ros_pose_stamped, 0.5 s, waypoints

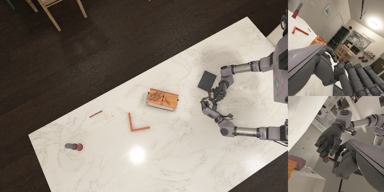R 233 3 171, 90 34 26, -40 88 27, 0, tips 16 40 107, 22 55 109, 5 45 62, -12 43 56, -28 40 51. L 235 6 141, 19 -97 -16, -98 -17 -9, 6, tips 15 -32 108, 22 -62 109, 5 -43 74, -11 -40 66, -27 -38 60. Base. Camera 575 425 1358, 5 -28 -96, -99 -17 0
right_pose: {position: {x: 0.2335, y: 0.0026, z: 0.1711}, orientation: {x: -0.024, y: 0.609, z: 0.248, w: 0.753}}
right_gripper: {position: 0.0000}
right_thumb: {thumb_x: 0.0158, thumb_y: 0.0396, thumb_z: 0.1075}
right_index: {index_x: 0.0216, index_y: 0.0555, index_z: 0.1087}
right_middle: {middle_x: 0.0050, middle_y: 0.0451, middle_z: 0.0624}
right_ring: {ring_x: -0.0118, ring_y: 0.0431, ring_z: 0.0558}
right_little: {little_x: -0.0277, little_y: 0.0399, little_z: 0.0507}
left_pose: {position: {x: 0.2347, y: 0.0061, z: 0.1406}, orientation: {x: 0.565, y: -0.510, z: 0.518, w: 0.390}}
left_gripper: {position: 0.0056}
left_thumb: {thumb_x: 0.0154, thumb_y: -0.0319, thumb_z: 0.1082}
left_index: {index_x: 0.0222, index_y: -0.0617, index_z: 0.1092}
left_middle: {middle_x: 0.0050, middle_y: -0.0433, middle_z: 0.0742}
left_ring: {ring_x: -0.0113, ring_y: -0.0403, ring_z: 0.0662}
left_little: {little_x: -0.0271, little_y: -0.0379, little_z: 0.0596}
base: {forward: 0.0000, left: 0.0000, turn_left: 0.000}

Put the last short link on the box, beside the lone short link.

right_pose: {position: {x: 0.2332, y: 0.0024, z: 0.1710}, orientation: {x: -0.024, y: 0.609, z: 0.248, w: 0.753}}
right_thumb: {thumb_x: 0.0169, thumb_y: 0.0461, thumb_z: 0.1043}
right_index: {index_x: 0.0207, index_y: 0.0486, index_z: 0.1046}
right_ring: {ring_x: -0.0117, ring_y: 0.0432, ring_z: 0.0558}
right_little: {little_x: -0.0275, little_y: 0.0400, little_z: 0.0506}
left_pose: {position: {x: 0.2346, y: 0.0015, z: 0.1394}, orientation: {x: 0.565, y: -0.511, z: 0.518, w: 0.390}}
left_gripper: {position: 0.0062}
left_thumb: {thumb_x: 0.0153, thumb_y: -0.0312, thumb_z: 0.1081}
left_index: {index_x: 0.0219, index_y: -0.0620, index_z: 0.1093}
left_middle: {middle_x: 0.0050, middle_y: -0.0433, middle_z: 0.0744}
left_ring: {ring_x: -0.0114, ring_y: -0.0403, ring_z: 0.0664}
left_little: {little_x: -0.0272, little_y: -0.0379, little_z: 0.0597}
